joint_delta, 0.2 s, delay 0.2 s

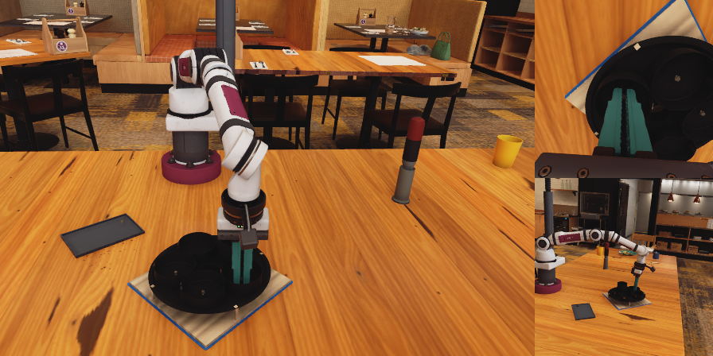R joints -11 71 40 -25 89 169, 531 107 45, -9 1 -100, -7 -100 0, 5. Camera 1101 59 519, -89 13 -44, 13 99 4

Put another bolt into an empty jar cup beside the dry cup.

R500502500501497503515
